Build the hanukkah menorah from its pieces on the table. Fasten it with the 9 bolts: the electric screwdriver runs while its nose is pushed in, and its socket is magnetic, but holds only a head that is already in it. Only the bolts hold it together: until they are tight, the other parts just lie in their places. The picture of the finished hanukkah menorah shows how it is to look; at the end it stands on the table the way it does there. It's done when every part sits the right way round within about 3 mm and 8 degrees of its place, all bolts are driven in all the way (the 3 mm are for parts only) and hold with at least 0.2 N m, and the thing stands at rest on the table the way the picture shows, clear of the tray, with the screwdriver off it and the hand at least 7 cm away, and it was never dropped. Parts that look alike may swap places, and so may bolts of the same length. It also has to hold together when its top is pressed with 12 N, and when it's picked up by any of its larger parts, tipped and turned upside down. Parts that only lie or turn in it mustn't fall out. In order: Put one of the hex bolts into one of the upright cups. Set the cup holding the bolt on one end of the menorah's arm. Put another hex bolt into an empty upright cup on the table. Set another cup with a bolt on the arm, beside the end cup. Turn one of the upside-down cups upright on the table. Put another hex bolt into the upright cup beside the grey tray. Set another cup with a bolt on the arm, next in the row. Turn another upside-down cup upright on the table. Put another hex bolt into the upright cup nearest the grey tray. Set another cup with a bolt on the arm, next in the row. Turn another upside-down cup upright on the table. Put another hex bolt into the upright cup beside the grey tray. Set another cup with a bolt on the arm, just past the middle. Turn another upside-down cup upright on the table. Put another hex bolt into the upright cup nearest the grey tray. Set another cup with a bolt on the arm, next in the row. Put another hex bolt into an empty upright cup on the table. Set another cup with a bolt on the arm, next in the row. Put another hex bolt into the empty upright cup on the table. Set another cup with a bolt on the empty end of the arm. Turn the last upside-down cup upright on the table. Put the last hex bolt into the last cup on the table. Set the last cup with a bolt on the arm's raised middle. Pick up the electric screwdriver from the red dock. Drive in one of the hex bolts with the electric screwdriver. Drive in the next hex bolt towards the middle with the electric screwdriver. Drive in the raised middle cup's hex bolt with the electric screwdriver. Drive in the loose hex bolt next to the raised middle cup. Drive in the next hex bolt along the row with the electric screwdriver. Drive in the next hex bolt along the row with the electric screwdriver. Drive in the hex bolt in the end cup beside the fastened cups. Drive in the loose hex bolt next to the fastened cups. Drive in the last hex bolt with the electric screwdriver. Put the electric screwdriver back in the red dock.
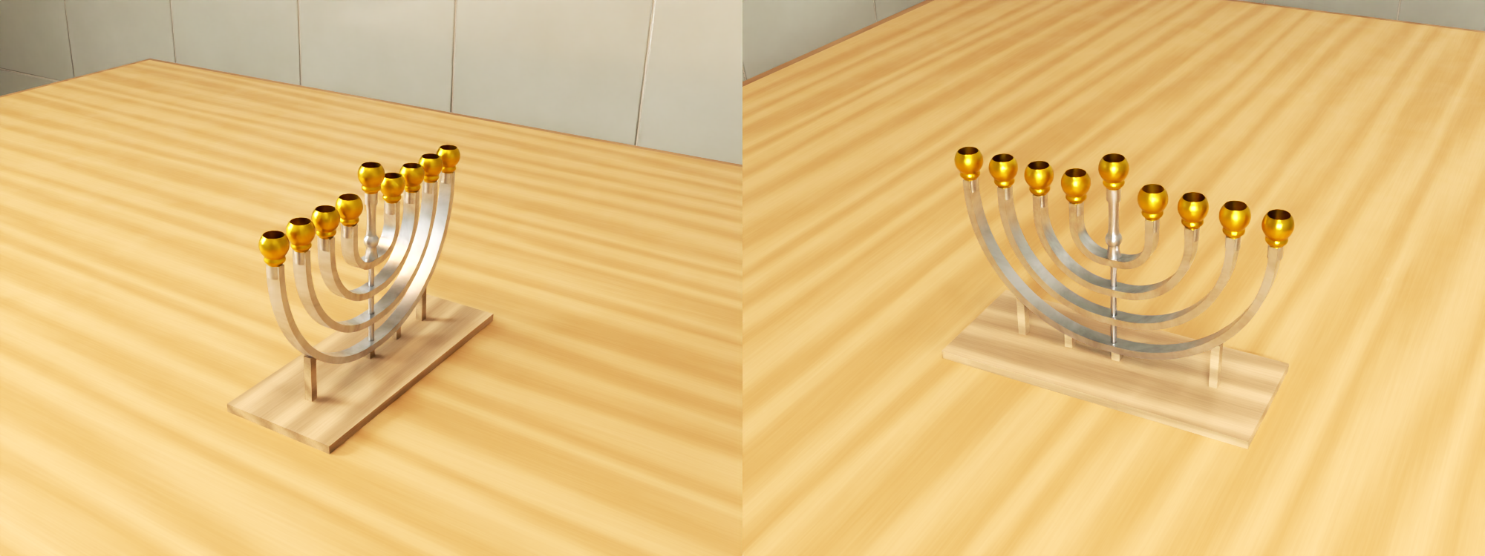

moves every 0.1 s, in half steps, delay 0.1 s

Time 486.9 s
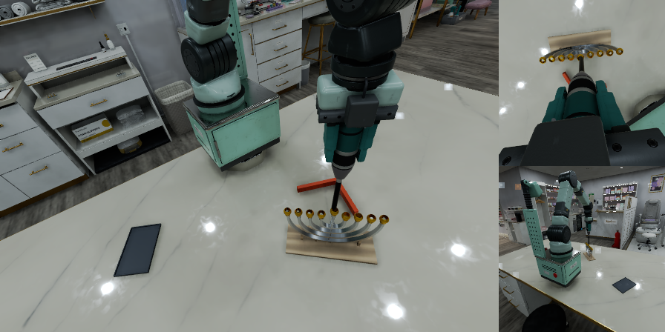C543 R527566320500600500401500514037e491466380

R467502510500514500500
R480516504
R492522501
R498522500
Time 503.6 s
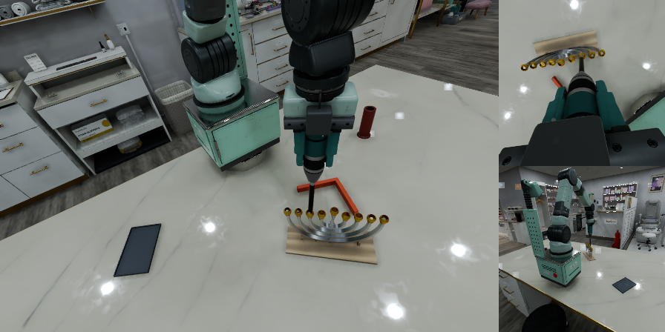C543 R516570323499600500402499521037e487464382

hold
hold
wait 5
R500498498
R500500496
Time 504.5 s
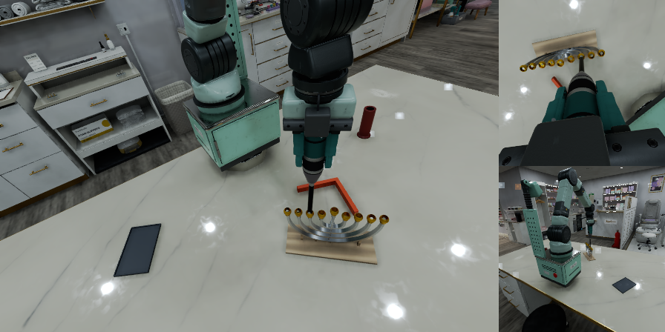C543 R516571323500600500402500522037e487464382

R500500496
R500500498
R500502500
R500504500
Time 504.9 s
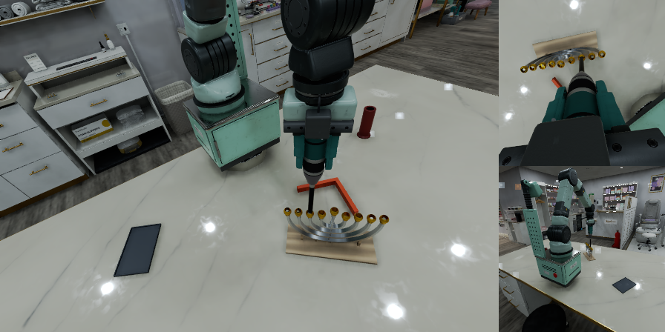C543 R516571322500600500402500522037e487464381

R500504500
hold
hold
hold
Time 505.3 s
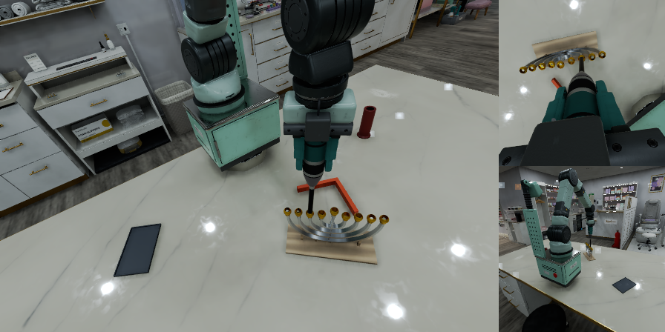C543 R516572322500600500402500522037e487464381

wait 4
R502498502
hold
R504498502
R504496502
hold
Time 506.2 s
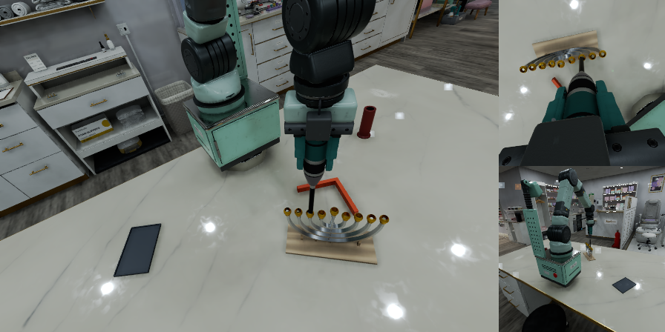C543 R516572323500600500402500522037e487464381

R498498500
R494500498
hold
R498500500
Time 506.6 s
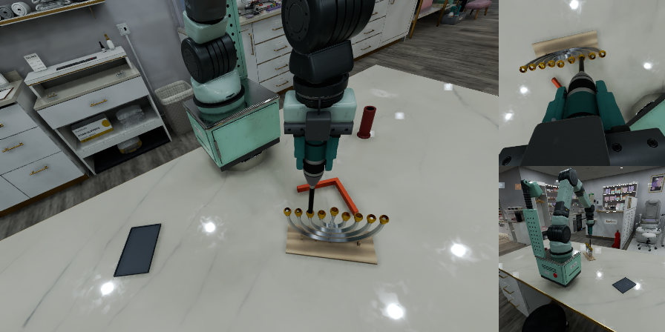C543 R516572323500600500402500522037e487464381

R500502500
R500504500
hold
hold
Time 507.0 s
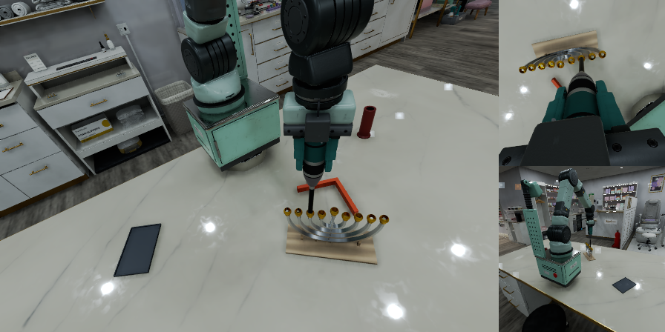C543 R516573323500600500402500522037e487464381

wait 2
R500502500
hold
R500504500
hold
R498506502
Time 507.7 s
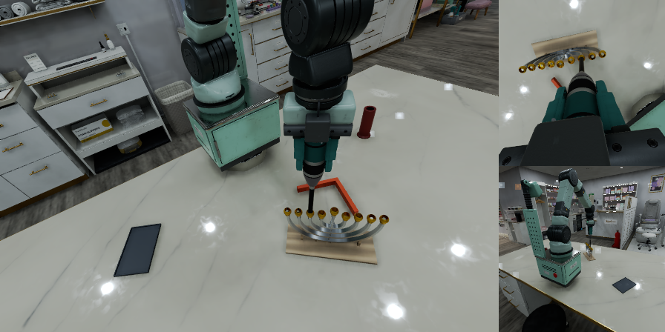C543 R516573323500600501402500522037e488464381

R498506502
R498506500
hold
hold
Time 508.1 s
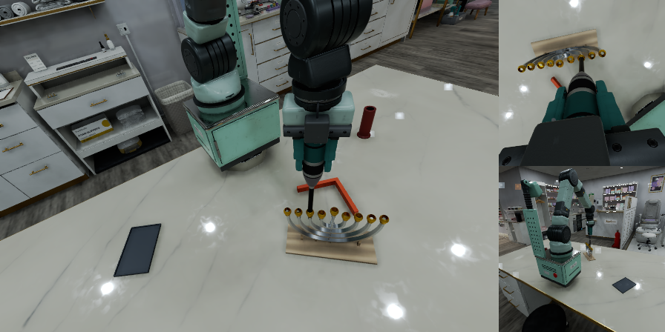C543 R516573323500600501402500522037e487465380

hold
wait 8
R500502498
R500498496
R500494496
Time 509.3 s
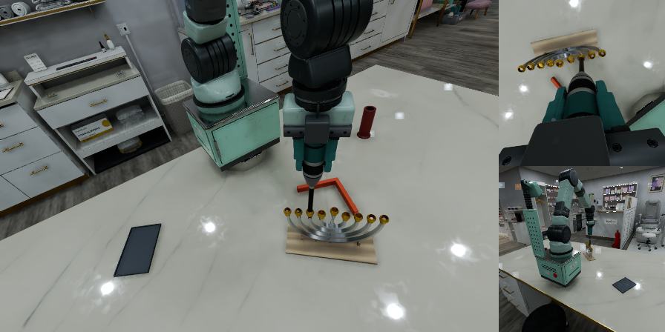C543 R516573323500600502402499522037e488465380

R500492498
R500492500
hold
R500496500
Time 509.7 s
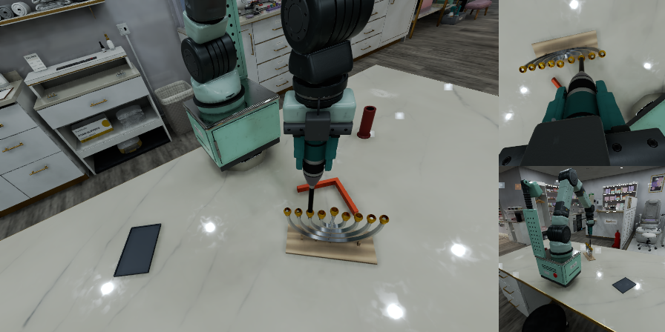C543 R516572323500600500402500522037e487464381

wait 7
R500498498
R500498496
R498498496
R498498496
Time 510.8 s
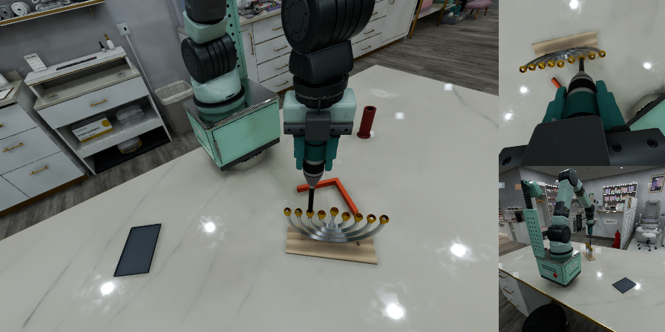C543 R516572323500600501402499522037e487464381

hold
R502498502
R504498506
hold
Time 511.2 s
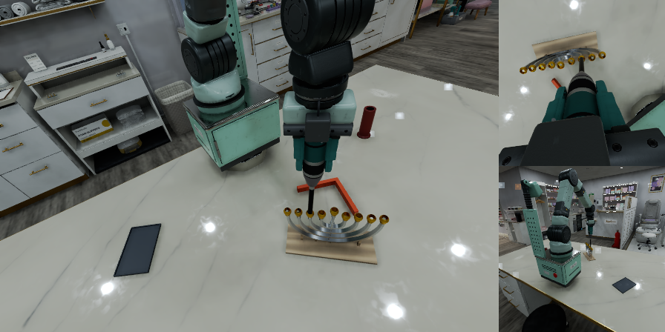C543 R516572322500600500402500522037e487464381

R502500502
R500502500
R500504500
hold
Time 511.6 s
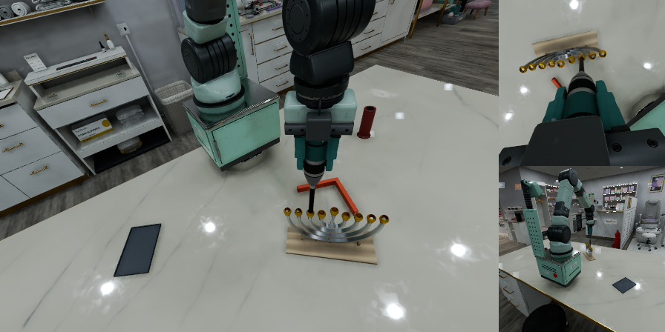C543 R516573323500600500402500522037e488464381

hold
hold
R498502500
hold
R498504500
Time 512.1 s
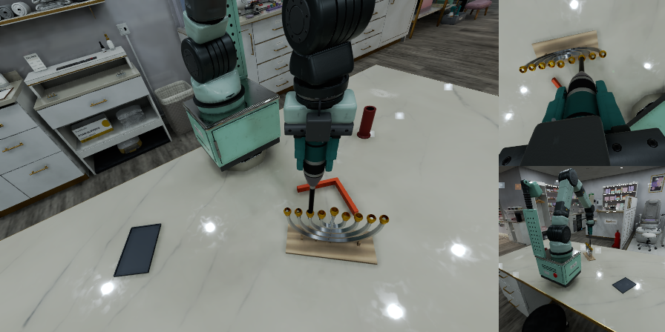C543 R516573323500600500402500522037e488464381

hold
R500506502
R500506502
R500508500
hold
